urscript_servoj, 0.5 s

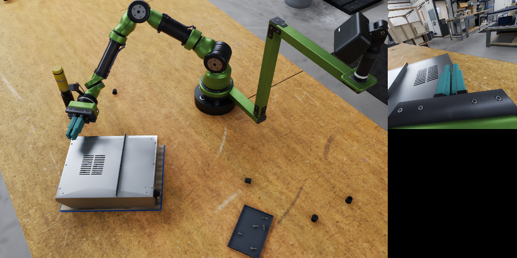R joints 51 58 34 96 -79 -63 -131, 557 -45 112, 70 70 -11, 70 -71 -3, 6. Camera 634 804 997, -36 -55 -75, -83 56 -1
servoj([0.8884, 1.0170, 0.5867, 1.6717, -1.3816, -1.0942, -2.2862])
rq_move(239)

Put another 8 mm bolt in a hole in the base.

servoj([0.8893, 1.1167, 0.5790, 1.5978, -1.3836, -1.1547, -2.3300])
rq_move(255)
